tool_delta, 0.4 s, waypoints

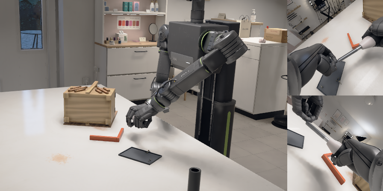R -35 556 1563, -42 86 -28, -78 -50 -37, 0, tips 13 38 102, 17 46 104, 5 27 97, -11 39 103, -24 40 91. L 12 527 1443, -5 97 22, 98 0 22, 0, tips 9 -39 89, 16 -40 91, 6 -36 61, -8 -34 54, -18 -33 49. Base. Camera 622, 1 26 97, 100 -4 0

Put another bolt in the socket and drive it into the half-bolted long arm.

R455492491500500500500t499511496i500491496m500498499l501499500 L500500500500500500501t505500501i500500500m500500500r500500500l500501500 B500500500
